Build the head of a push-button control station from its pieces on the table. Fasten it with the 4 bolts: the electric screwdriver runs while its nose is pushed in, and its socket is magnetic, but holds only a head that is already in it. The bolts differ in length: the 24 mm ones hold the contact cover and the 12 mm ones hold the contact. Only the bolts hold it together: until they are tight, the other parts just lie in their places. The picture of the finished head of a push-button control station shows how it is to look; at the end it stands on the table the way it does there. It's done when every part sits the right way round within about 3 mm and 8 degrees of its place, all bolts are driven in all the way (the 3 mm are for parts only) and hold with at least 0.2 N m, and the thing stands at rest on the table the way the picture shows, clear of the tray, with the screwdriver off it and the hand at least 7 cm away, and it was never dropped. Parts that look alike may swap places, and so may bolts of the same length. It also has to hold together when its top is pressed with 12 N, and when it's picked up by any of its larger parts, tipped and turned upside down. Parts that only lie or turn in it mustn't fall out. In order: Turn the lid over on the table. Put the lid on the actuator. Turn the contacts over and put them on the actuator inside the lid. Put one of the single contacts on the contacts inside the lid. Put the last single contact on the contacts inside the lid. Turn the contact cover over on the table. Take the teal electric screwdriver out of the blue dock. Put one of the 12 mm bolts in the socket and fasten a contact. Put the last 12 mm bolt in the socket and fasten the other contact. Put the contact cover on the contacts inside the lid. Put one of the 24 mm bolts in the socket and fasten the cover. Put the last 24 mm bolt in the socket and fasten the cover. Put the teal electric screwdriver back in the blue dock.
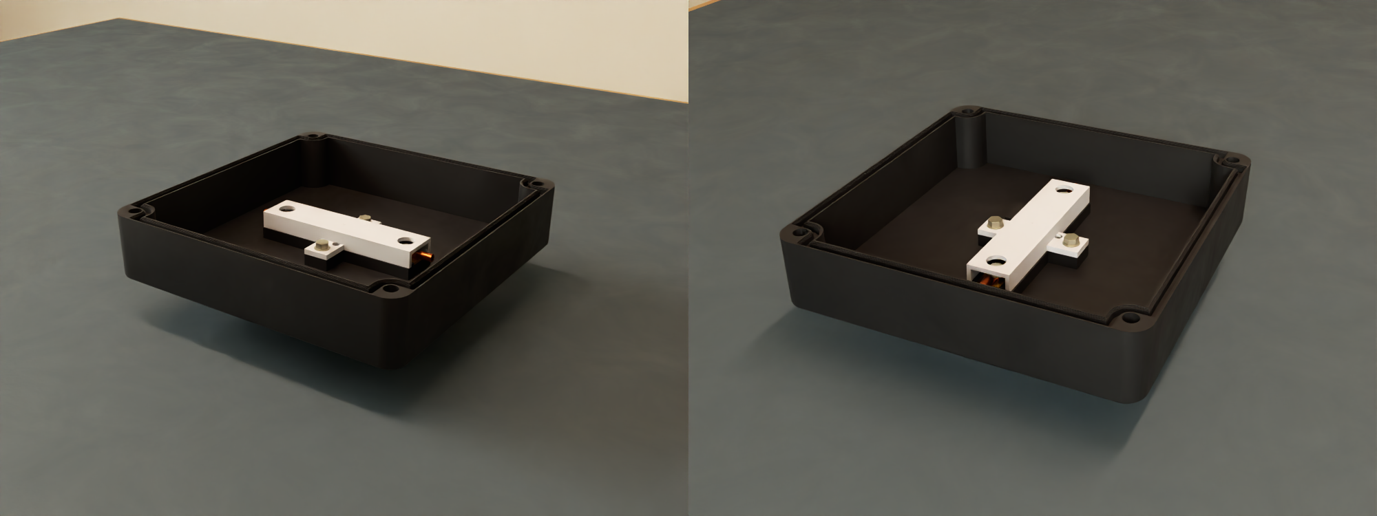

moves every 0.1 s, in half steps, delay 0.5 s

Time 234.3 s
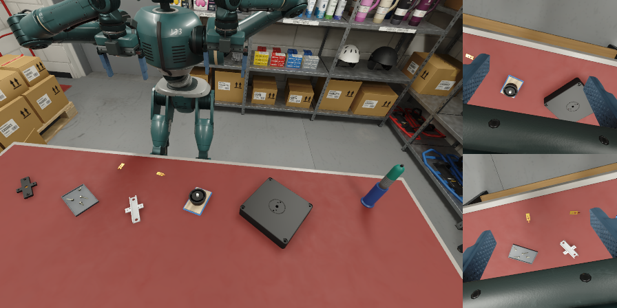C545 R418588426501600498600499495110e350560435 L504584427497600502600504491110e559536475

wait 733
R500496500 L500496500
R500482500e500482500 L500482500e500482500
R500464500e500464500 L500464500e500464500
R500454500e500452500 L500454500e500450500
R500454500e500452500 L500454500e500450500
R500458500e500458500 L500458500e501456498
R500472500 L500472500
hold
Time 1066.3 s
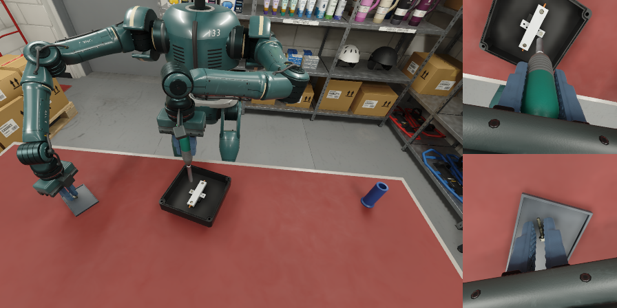C545 R370670355503600501516499599011e362575420 L474611358504600498400504509030e545568385

hold
hold
hold
hold
hold
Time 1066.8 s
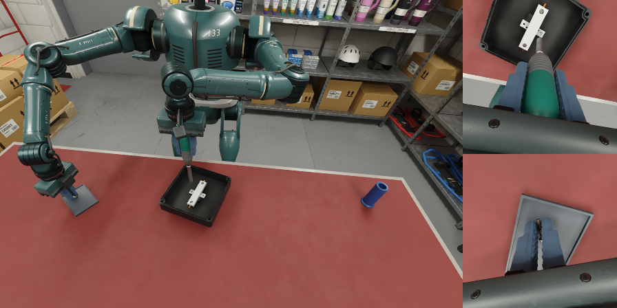C545 R370670355503600501516499599003e362575420 L474611358504600498400504509030e545568385

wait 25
R500494500 L496496500500498500500
R500484500 L486492503500494500500
R502470501501500498500 L471484507500486500500
R508460501500498496500 L451474512498476499500
R524458500502496486500 L436466516498470499500
R548468501504494471500 L427460516500466500500e434462502
R569476502505490459500 L427460516499466502500
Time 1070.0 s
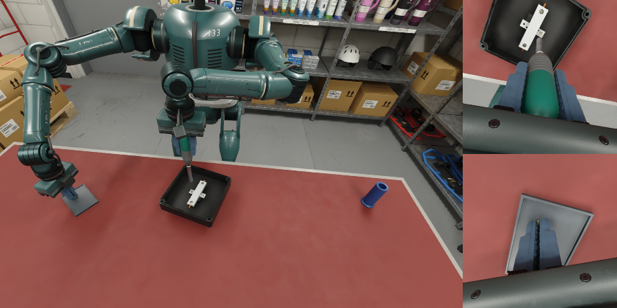C545 R370669355503600501516499599003e362574420 L474611358504600499400504508030e544568385

R589480501506486450500 L430464515497468501500
R600478500506486446500 L442474514500472500500
R605476500503488443500 L460488511500480500500
R600474502504488441500 L480504506499490502500
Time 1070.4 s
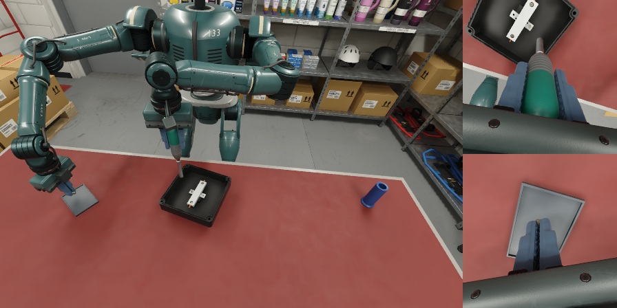C545 R374662355510600502514497599003e360572422 L463605360505600499401504490030e533563384

R600474502502488440500 L493514501
R598474501499488441500 L501514498
R597472498499490441500
R597470498499492441500
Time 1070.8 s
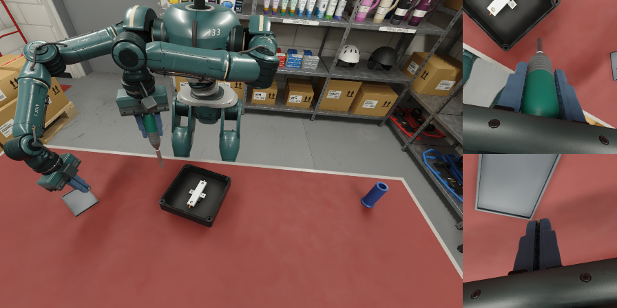C545 R393657355544589508502490599003e361577421 L449599363505600500405504468030e521558386

R593470497498494440500
R586472498497494442500
R579474499497496446500
R569478502497496457500
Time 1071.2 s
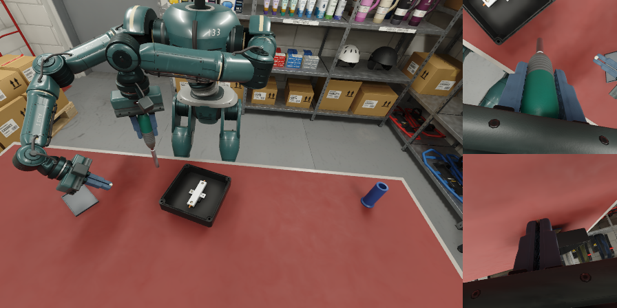C545 R414652356576563514489491599003e367587418 L448601363504600499406503466030e521559386

R559486504499498471500
R548494505500500485500
R539500506
R524502504
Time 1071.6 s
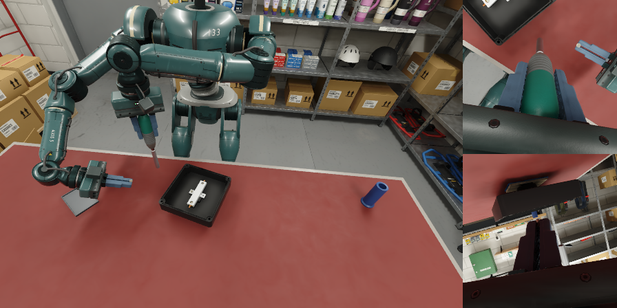C545 R433645355595526518482498598003e376599415 L448601363504600499406503466030e521559386

hold
hold
hold
R500500500
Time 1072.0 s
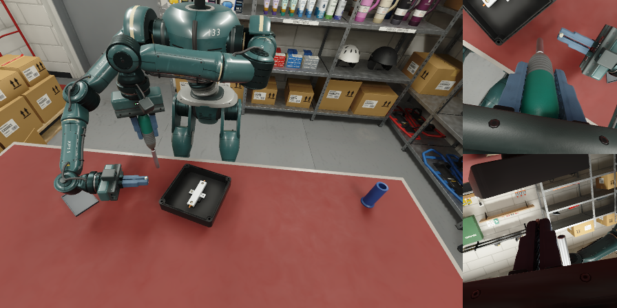C545 R444643356598509519481503598003e380603414 L448601363504600499406503466030e521559386

hold
hold
hold
hold
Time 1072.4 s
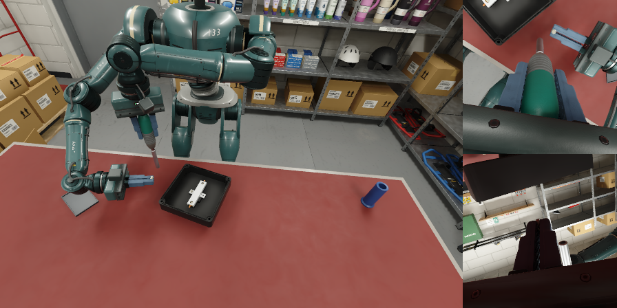C545 R447643356598509519481503598003e380603414 L448601363504600499406503466030e521559386

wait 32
L498500499
L495500496501506498500
L492502492501516498500
L489504484500530500500
L487508479499540502500
L486508477500544500500
L486508477500540500500
L489504484500528500500
L495504491500516500500
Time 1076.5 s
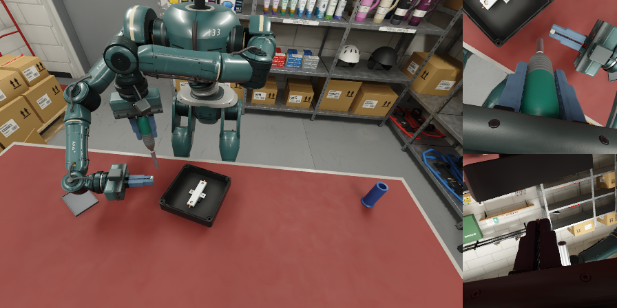C545 R447643356598509519481503598003e380603414 L447602362505600500404504471030e519559386

L497504497500508500500
L498506499
L500506500
L502504501
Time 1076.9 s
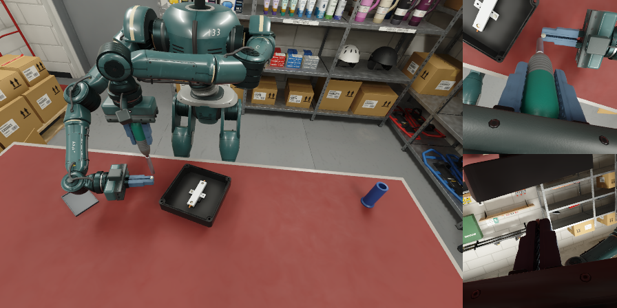C545 R447643356598509519481503598003e380603414 L444604358504600499400504502030e514560387

L502502501
hold
L500502500
L501502498
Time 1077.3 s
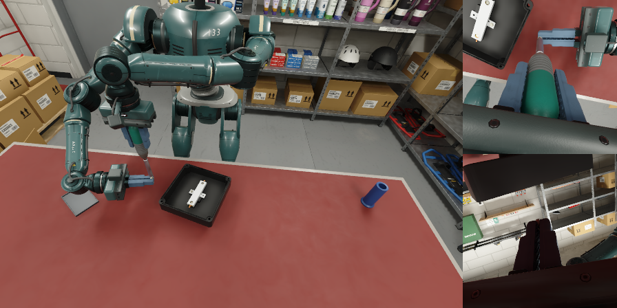C545 R447643356598509519481503598003e380603414 L443605358504600498400504508030e513561388

hold
R500498500 L501500498
L502500501
L501500503
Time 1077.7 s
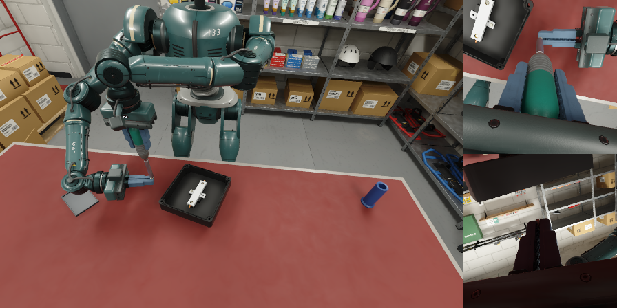C545 R447643356598509519481503598003e380603414 L443606358504600498400504508030e514561387

L499498502
L496498500
L498496499
L503496499
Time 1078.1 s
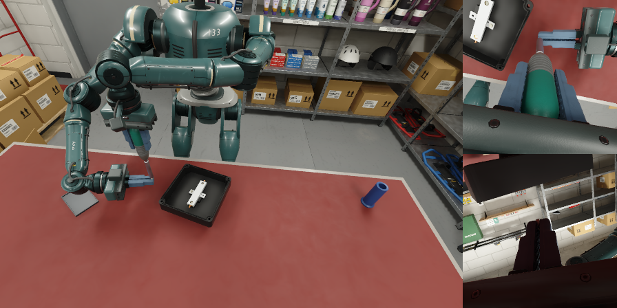C545 R447643356598509519481503598003e380603414 L443607357504600499400504508030e514561387

L504498500500494500500
L502500501500492500500
L499500502498504499500
L499500502498516499500
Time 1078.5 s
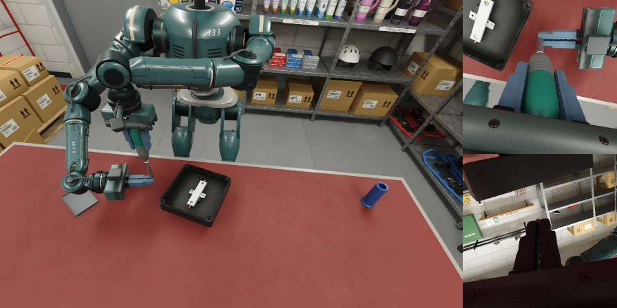C545 R447643356598509519481503598003e380603414 L443607357504600498400504508030e513561388

L502502501500508500500
L502502501500496500500
hold
hold
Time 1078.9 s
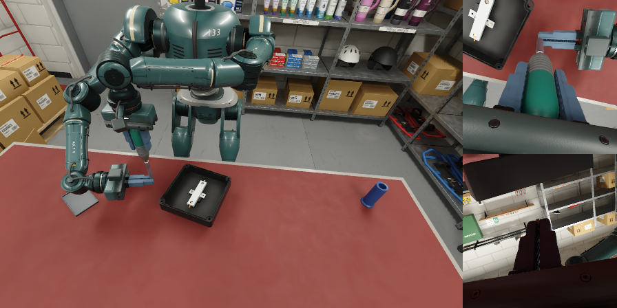C545 R447643356598509519481503598003e380603414 L444607357504600499400504505030e514562387

L500498500501498498500
hold
hold
hold
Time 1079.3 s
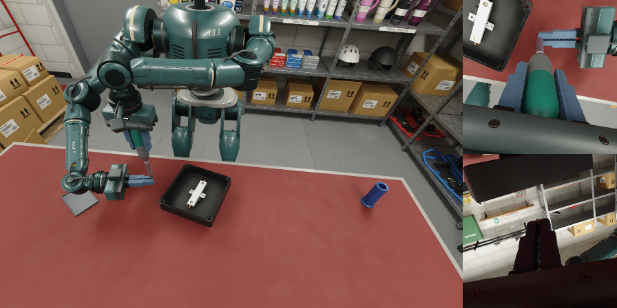C545 R447643356598509519481503598003e380603414 L444607358503600498400503508030e515562387

hold
hold
hold
hold
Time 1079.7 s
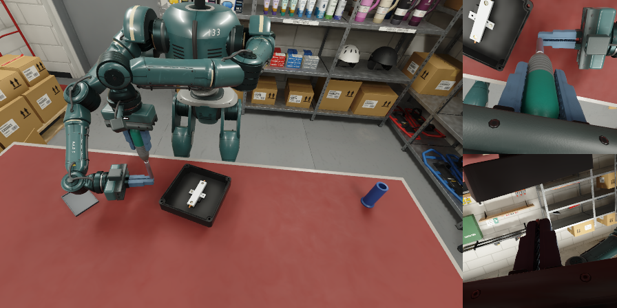C545 R447643356598509519481503598003e380603414 L443607357504600498400504507030e514562387

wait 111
R500500500498500499514
R500500500498500499506
R498500499
hold
R500500500502500501507
R500498500
R498498499500500500500
hold
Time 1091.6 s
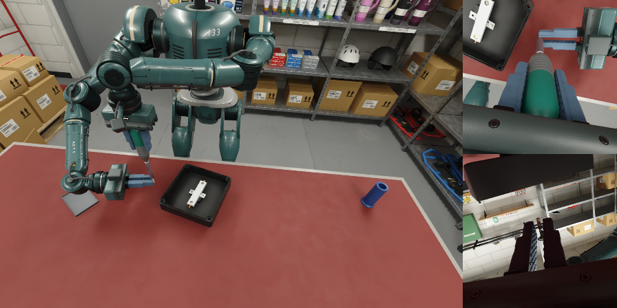C545 R447643356598509519481504598008e380603414 L444607358504600498400504507030e514562387

L500496500
R492500499 L500486500
R479498498500500500505 L500476500
R463496495497498501500 L509466500
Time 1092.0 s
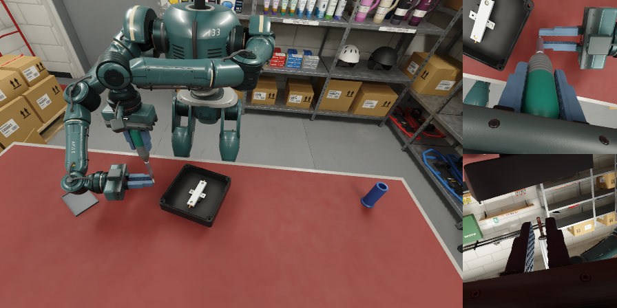C545 R447643356598509519481503598015e380603414 L444607358504600498400504507030e514562387

R452492495490496502500 L522468499
R454488500473492506500 L547486497
R462484512454488511500 L567510496
R470482520436484516500e443456521 L580522496
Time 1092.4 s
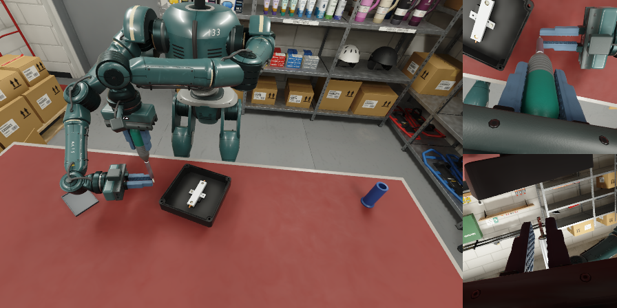C545 R445643356598509519481503598015e380603414 L444606357504600498400504507030e514560387

R473480523427480518500 L583524495
R473476523427476518504 L586522494
R472474520427470518500 L587522494
R469474521428464519500 L585522495
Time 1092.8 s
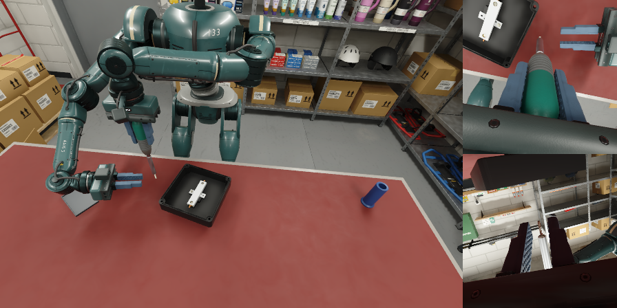C545 R436641355597514521477515596020e376600415 L450602357504600498400504507030e523560386

R471476522430462520503 L579522495
R468476523433458519500 L561524496
R467474521435456520503 L540526498
R467474521438452521500 L520528500
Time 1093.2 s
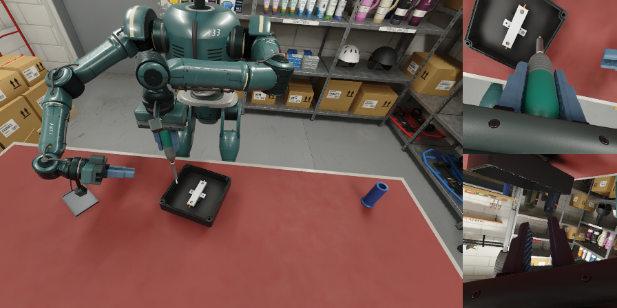C545 R431636360590537522459556572024e365590421 L468607356504600498400504507030e541564385

R469474521441450520500 L509528500
R471474522446446520500 L500526500
R469474521447442521500 L498520499
R469474521453436523500 L498512499
